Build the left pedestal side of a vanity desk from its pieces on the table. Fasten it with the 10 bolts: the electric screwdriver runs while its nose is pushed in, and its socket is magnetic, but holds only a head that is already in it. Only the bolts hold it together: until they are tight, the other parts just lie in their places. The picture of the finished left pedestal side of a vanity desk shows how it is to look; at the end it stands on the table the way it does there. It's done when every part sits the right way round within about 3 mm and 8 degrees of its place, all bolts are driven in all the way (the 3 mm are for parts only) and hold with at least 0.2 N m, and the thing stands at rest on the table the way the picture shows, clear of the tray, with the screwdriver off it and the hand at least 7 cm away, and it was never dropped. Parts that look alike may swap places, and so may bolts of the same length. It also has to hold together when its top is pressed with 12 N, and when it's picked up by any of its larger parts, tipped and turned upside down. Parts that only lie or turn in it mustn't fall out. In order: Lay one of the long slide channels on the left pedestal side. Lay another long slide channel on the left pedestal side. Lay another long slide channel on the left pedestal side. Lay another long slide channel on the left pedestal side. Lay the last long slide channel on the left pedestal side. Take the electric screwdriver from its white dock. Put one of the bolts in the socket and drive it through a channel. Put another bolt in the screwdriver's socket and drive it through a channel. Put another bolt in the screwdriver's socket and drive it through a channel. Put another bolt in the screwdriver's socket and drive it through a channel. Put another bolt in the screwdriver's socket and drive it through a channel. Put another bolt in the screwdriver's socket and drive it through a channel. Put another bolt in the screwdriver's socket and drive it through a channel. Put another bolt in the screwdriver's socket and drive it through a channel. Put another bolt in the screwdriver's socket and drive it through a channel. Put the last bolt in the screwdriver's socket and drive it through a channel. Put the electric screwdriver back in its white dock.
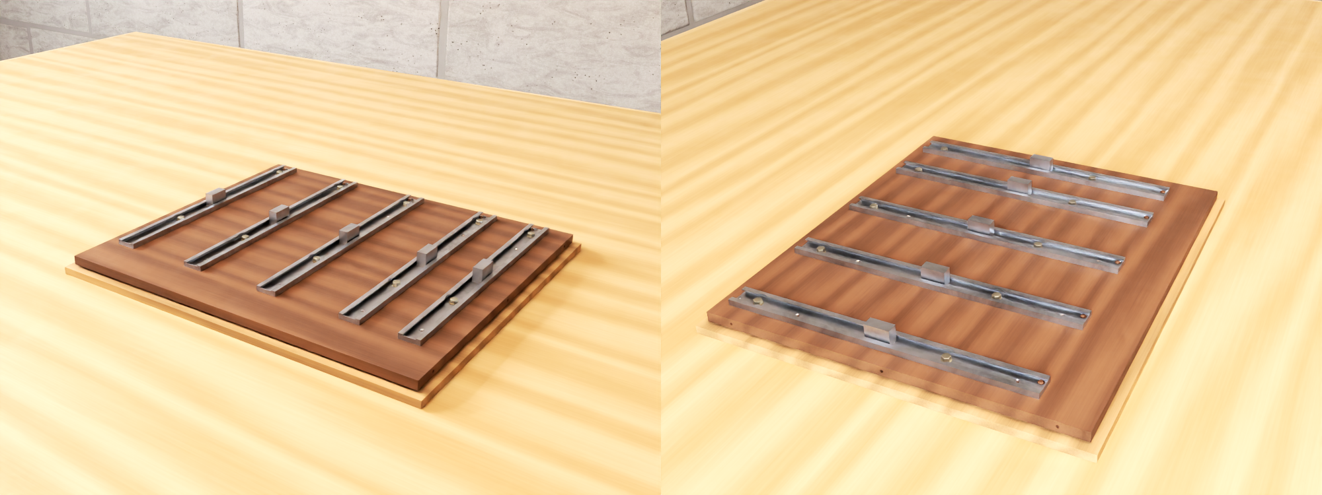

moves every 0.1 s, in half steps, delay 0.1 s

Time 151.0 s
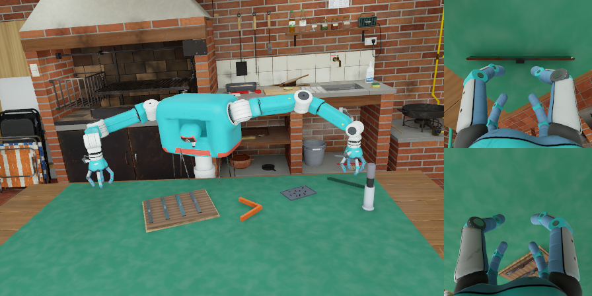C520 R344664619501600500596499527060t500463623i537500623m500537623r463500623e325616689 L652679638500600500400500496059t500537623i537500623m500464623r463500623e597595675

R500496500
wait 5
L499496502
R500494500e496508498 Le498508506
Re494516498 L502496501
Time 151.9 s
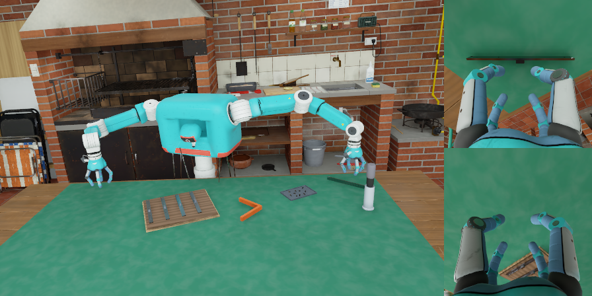C520 R343664619501600500596499527060t500463623i537500623m500537623r463500623e325616689 L652679638500600500400500496059t500537623i537500623m500464623r463500623e597595675

Re494520498
Re494518498
R501496503
R501498503e497516497 L499498502e497512503
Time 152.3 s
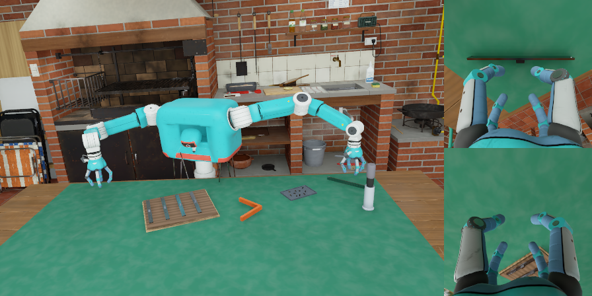C520 R343664619501600500596499527060t500463623i537500623m500537623r463500623e324620688 L652679638500600500400500496059t500537623i537500623m500464623r463500623e596599676

R500498500
hold
hold
hold
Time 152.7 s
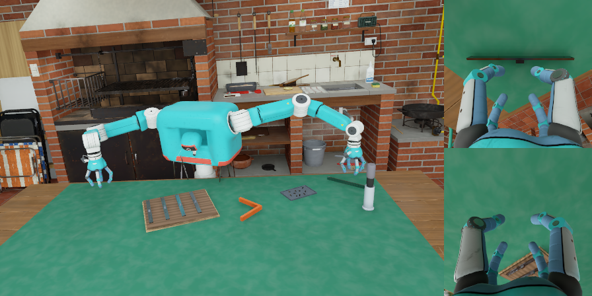C520 R343664619501600500596499527060t500463623i537500623m500537623r463500623e323622688 L652679638500600500400500496059t500537623i537500623m500464623r463500623e596600677

hold
hold
L500498500
hold
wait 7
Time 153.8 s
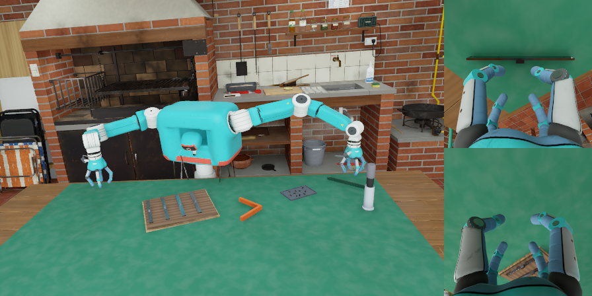C520 R343664619501600500596499527060t500463623i537500623m500537623r463500623e323622688 L652679638500600500400500496059t500537623i537500623m500464623r463500623e596600676

hold
hold
hold
hold
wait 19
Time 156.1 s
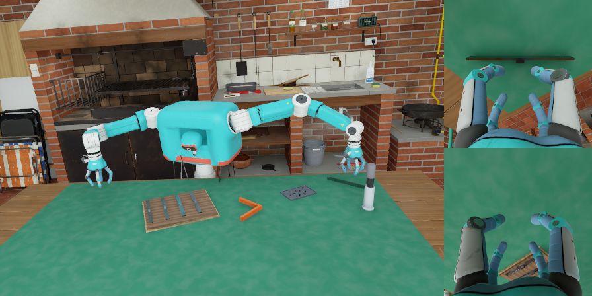C520 R343664619501600500596499527060t500463623i537500623m500537623r463500623e323622688 L652679638500600500400500496059t500537623i537500623m500464623r463500623e596600676

hold
hold
hold
hold
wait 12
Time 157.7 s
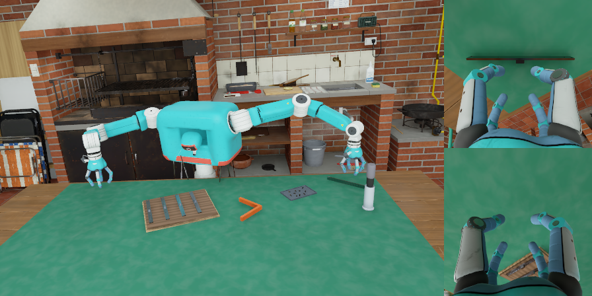C520 R343664619501600500596499527060t500463623i537500623m500537623r463500623e323622688 L652679638500600500400500496059t500537623i537500623m500464623r463500623e596600676

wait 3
L498500499
L487512490
L477524482
L471532477
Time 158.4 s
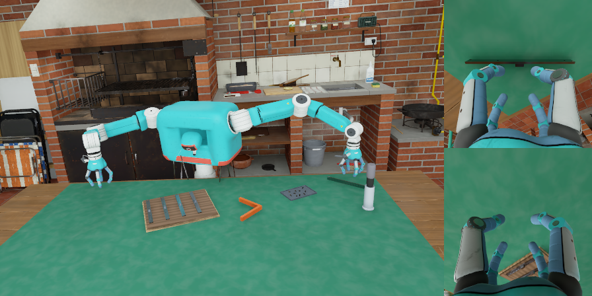C520 R343664619501600500596499527060t500463623i537500623m500537623r463500623e323622688 L650681636500600500400500496059t500537623i537500623m500464623r463500623e596600676

L472534478e501494481
L482532486
L490526492
L494516493
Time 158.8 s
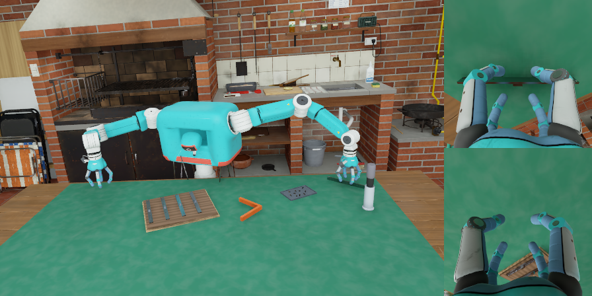C520 R343664619501600500596499527060t500463623i537500623m500537623r463500623e323622688 L645689632500600500400500496059t500537623i537500623m500464623r463500623e596600673

L494506493
L490500492
L491498490
L493496491
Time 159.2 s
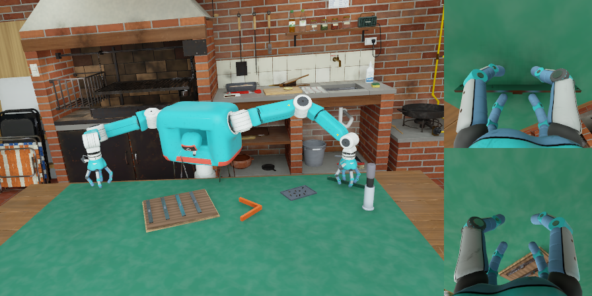C520 R343664619501600500596499527060t500463623i537500623m500537623r463500623e323622688 L643691630500600500400500496059t500537623i537500623m500464623r463500623e596601672

L492494492
L492492494
L494492493
L496494494
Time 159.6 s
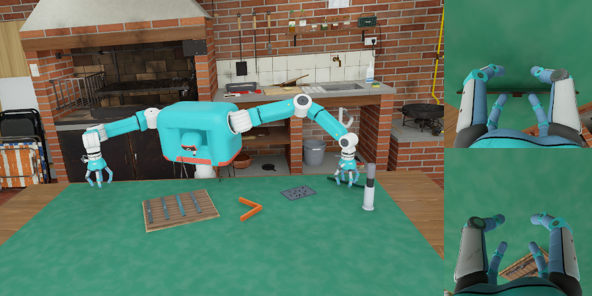C520 R343664619501600500596499527060t500463623i537500623m500537623r463500623e323622688 L641690629500600500400500496059t500537623i537500623m500464623r463500623e596600672

L495496496
hold
hold
hold
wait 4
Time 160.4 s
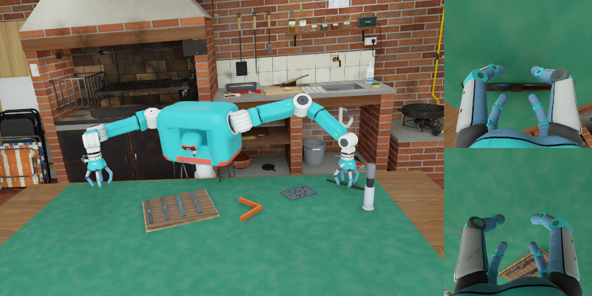C520 R343664619501600500596499527060t500463623i537500623m500537623r463500623e323622688 L641690628500600500400500496059t500537623i537500623m500464623r463500623e596599672

hold
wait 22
Lt500498500i498500500m500501500r501500500
L501498503500484500500t500496499i494500498m500505499r505500499
L504498506500464500500t500488497i483500495m500516496r516500496
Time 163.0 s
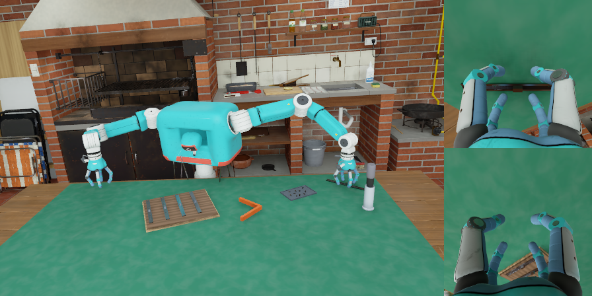C520 R343664619501600500596499527060t500463623i537500623m500537623r463500623e323622688 L641690628500600500400500495058t500536623i536500623m500464623r464500623e596599672

L507498509500444500500t500481493i472500489m500527490r527500490
L509500510500430500500t500481494i474500490m500526490r526500490
L509500510500426500500t500507503i510500504m500490504r491500504
L509500510500432500500t500510505i516500507m500485507r486500507e502504501
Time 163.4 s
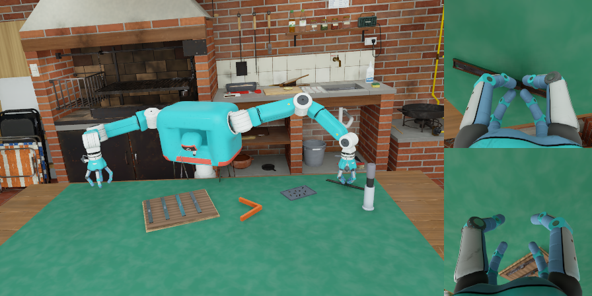C520 R343664619501600500596499527060t500463623i537500623m500537623r463500623e323622688 L642690629500600500409500458019t500519618i513500615m500486616r486500616e596598670

L505502509500450500500i517500507m500484507r484500507e502514510
L502504505500472500500
L502502501500488500500i502500501e502510505
hold
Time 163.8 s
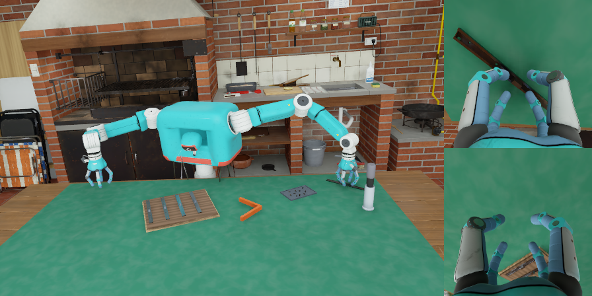C520 R343664619501600500596499527060t500463623i537500623m500537623r463500623e323622688 L643691631499600500432500427043t500529623i528500622m500472623r472500623e596599670

hold
hold
hold
hold
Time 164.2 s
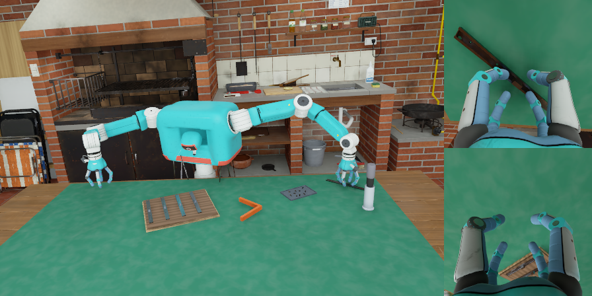C520 R343664619501600500596499527060t500463623i537500623m500537623r463500623e323622688 L643691631499600500432500426044t500529623i529500623m500472623r472500623e596600671

hold
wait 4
L501500498e500512504
L502504496t500496500i495500500m500504500r504500500
Le500514504
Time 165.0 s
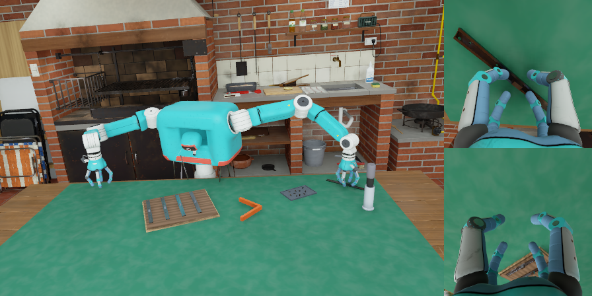C520 R343664619501600500596499527060t500463623i537500623m500537623r463500623e323622688 L643692630499600500432500427043t500529623i529500623m500472623r472500623e596601671

Lt500496500m500505500
Lt500496500i496500500m500505500r504500500
Lt500496500i496500500m500505500r504500500
Lt500496500i496500500m500505500r504500500
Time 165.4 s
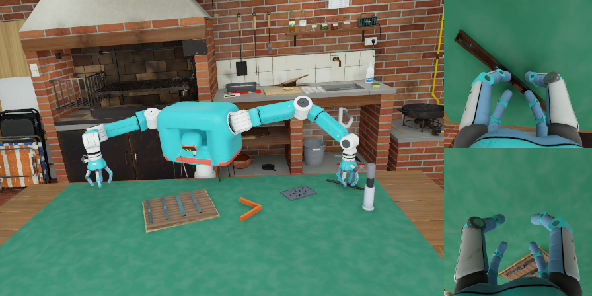C520 R343664619501600500596499527060t500463623i537500623m500537623r463500623e323622688 L644692630500600500432500427033t500523623i524500623m500477623r476500623e596603672

Lt500496500i496500500m500505500r504500500
Lt500496500i496500500m500505500r504500500
Lt500496500i496500500m500505500r504500500
Lt500496500i496500500m500505500r504500500
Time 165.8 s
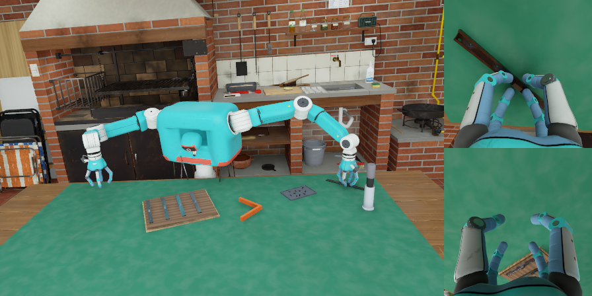C520 R343664619501600500596499527060t500463623i537500623m500537623r463500623e323622688 L643692630499600500432500427023t500518623i519500623m500483623r480500623e596603672

Lt500496500i496500500m500505500r504500500
Lt500496500i496500500m500505500r504500500
Lt500496501i496500501m500505500r504500501
Lt500496501i496500501m500505500r504500501
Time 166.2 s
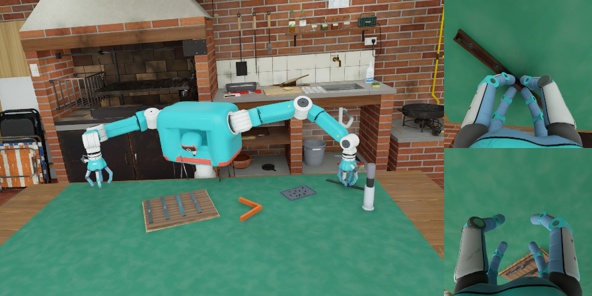C520 R343664619501600500596499527060t500463623i537500623m500537623r463500623e323622688 L643692630499600500432500427014t500514623i516500623m500487623r484500623e596603672

Lt500495500i496500500m500501499r499500500
Lt500494499i500500499
Lt500494499r499500499
Lt500495500
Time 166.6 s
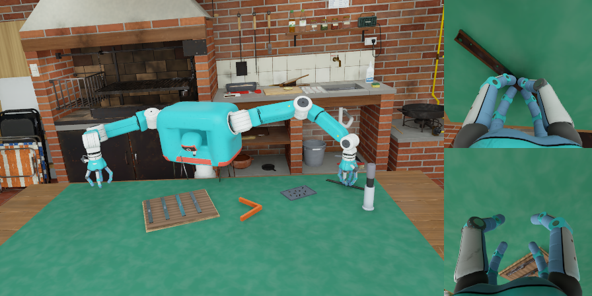C520 R343664619501600500596499527060t500463623i537500623m500537623r463500623e323622688 L644692630499600500432500427006t500508623i514500623m500488623r484500623e596603672

Lt500499499i497500499m500503499r503500499
Lt500496497i491500497m500509496r508500497
hold
hold
Li493500497
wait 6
Lr506499498
Li493499497
Li493499497r506499497
Li493499497r506499497
Li493499497r506499497
Li493499497r506499497
Li493499497r506499497
Li493499497r506499497
Li493499497r506499497
Li493499497r506499497
Li493499497m501509495r506499497
Li493499497r506499498
Li493499497m501509496r506499498
Li493499497m501509496r506499498
Li493499497r506499497
Li493499497m501509495r506499497
Li493499497m501509495r506499497
Li493499497m501509495r505499497
Li493499497m501509495r505499497
Li493499497m501509495r505499498
Li493499497m501509495r506499498
Li493499497m501509495r506499498
Li493499497m501509495r506499498
Li493499497m501509495r505499497
Li493499497m501509495r505499497
Li493499497m501509495r505499497
Li494499497m501509495r505499498
Li494499497m501509495r505499498
Li494499497m501509495r505498498
Li494498497r505498498
Li494498497r505498498
Li494498497r505498498
Li494498497r505498498
Li494498498m501509496r505498499
Li494498498m501509496r505498499
Li494498497m501509495r505498498
Li494498497m501510495r505498498
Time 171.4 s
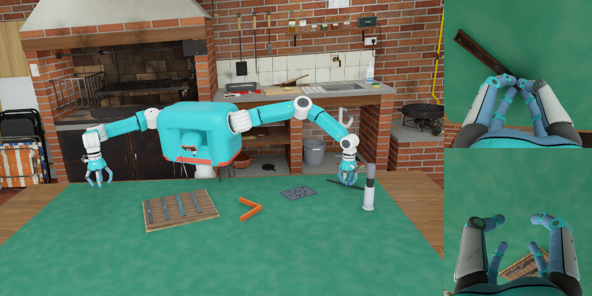C520 R343664619501600500596499527060t500463623i537500623m500537623r463500623e323622688 L644692630500600500432500427005t500507623i513500623m500488623r485500623e596603672

Li494498497m501510495r505498498
Li494498497m501509495r505498498
Li493498497m501509495r505498498
Li493498497m501509495r505498498
Li494498497m501509495r505498498
Li494498497m501509495r505498498
Li494498497m501509495r505498498
Li493498497m501509495r505498498
Li493498497m501509495r504498498
Li493498497m501509495r504498498
Li494498497m501509495r504498498
Li494498498m501509496r505498499
Li494498498m501509496r505498499
Li494498498m501509495r505498498
Li494498497m501510494r504498498
Li494498497m501510494r504498498
Li494498497m501510495r504498498
Li494498497m501510495r504498498
Li494498498m501510496r504498499
Li494498498m501510496r504498499
Li494498498m501510495r504498498
Li494498498m501510495r504498499
Li494498497m501510494r504498498
Li494498497m501510494r505498498
Li494498497m501510494r505498498
Li494498498m501510495r504498498
Li494498498m501510495r504498498
Li494498498m501510495r504498498
Li494498497m501510495r504498498
Li494498497m501510495r505498498
Li494498497m501510495r505498498
Li494498498m501510495r504498498
Li494498498m501510495r504498498
Li494498498m501510495r504498499
Li494498498m501510495r504498499
Li494498498m501510495r505498499
L499496502i494498498m501510495r505498498
L502480501i494498497m501510494r504498498
L503460499i494498497m501510495r505498498
L490448494i494498497m501508496r505498498e494458504
L472450490500502500500i493498497m501508496r505498498e489442500
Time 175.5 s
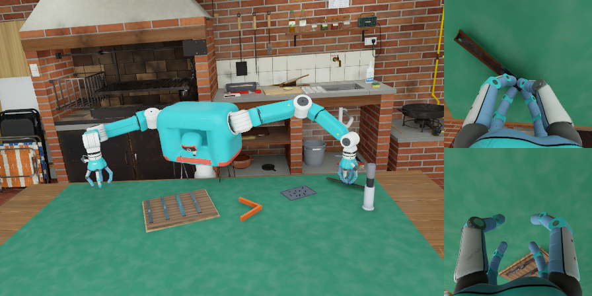C520 R343664619501600500596499527060t500463623i537500623m500537623r463500623e323622688 L644688630499600500432500427004t500507623i513500623m500490622r485500623e596600673

L448464480500506500500i493498497m501508496r505498498e485432489
L424482470500508500500i493498497m501508496r505498498e482432480
L406492465500508500500i493498497m501508496r505498498e477432471
L397496466499508502500i493498497m501508496r505498498e477442471
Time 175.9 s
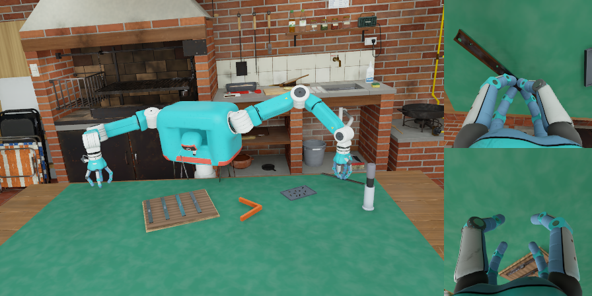C520 R343664619501600500596499527060t500463623i537500623m500537623r463500623e323622688 L633681626500600501429500429004t500507623i513500623m500490623r485500623e593587671

L395494465499508502500i494498497m501508496r505498498
L397492461500510500500t500495497i494498497m501508496r505498498
L401494461500510500500i493498497m501508496r505498498
L401494461500510500500i493498497m501508496r505498498
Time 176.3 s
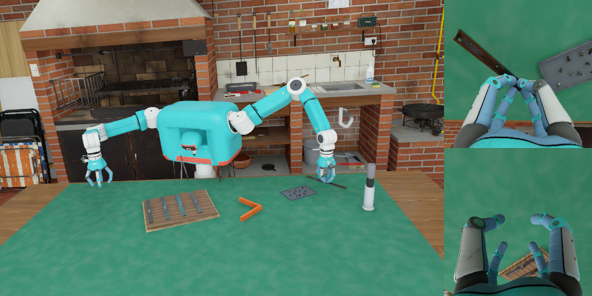C520 R343664619501600500596499527060t500463623i537500623m500537623r463500623e323622688 L610680618500600500425500434004t500507623i513500623m500490623r485500623e589577666

L403496462499508502500i494498497m501508496r505498498e496496479
L402496466499508502500i494498497m501508496r505498498
L401494467500510500500i494498497m501508496r505498498
L400492465500510500500i493498497m501508496r505498498
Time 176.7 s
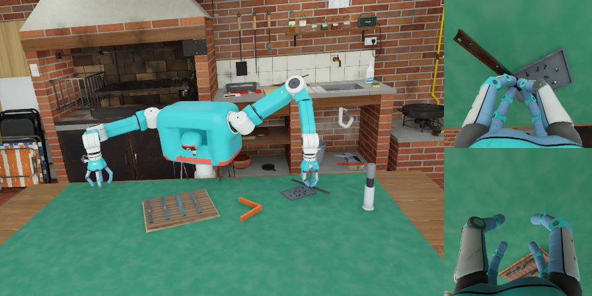C520 R343664619501600500596499527060t500463623i537500623m500537623r463500623e323622688 L589680610500600500421500439004t500507623i513500623m500490623r485500623e587575661

L401494463499508502500i493498497m501508496r505498498
L400494465501508503500i493498497m501508496r505498498
L402492466500508500500i493498497m501507496r505498498
L402492466500510500500i493498497m501507496r505498498
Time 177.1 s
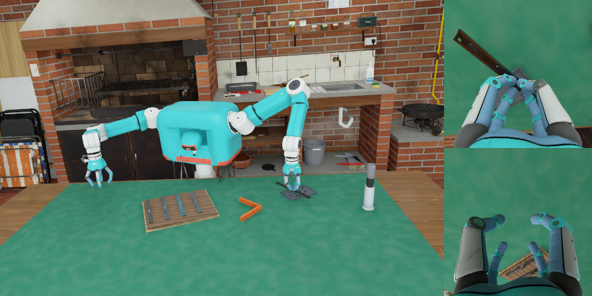C520 R343664619501600500596499527060t500463623i537500623m500537623r463500623e323622688 L567680602499600501416500445004t500507623i513500623m500490623r485500623e588577652

L404494464500510500500i493498497m501507496r505498497
L403498462500510500500i494498497m501508496r505498497
L401498463499508502500i494498497m501508496r505498498
L398498464499508502500i493498497m501507497r505498498
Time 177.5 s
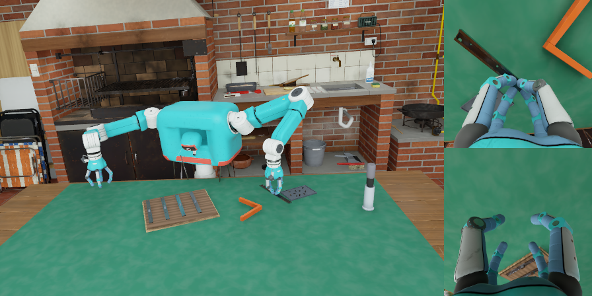C520 R343664619501600500596499527060t500463623i537500623m500537623r463500623e323622688 L546679594500600501413501451004t500507623i513500623m500489622r485500622e588586638

L398498479500510500500i493498497m501507497r505498498
L401498498500510500500i493498497m501508497r505498498e468546426
L402496516500508500500i493498497m501508496r505498498
L403494529497508501500i493498497m501508496r505498498
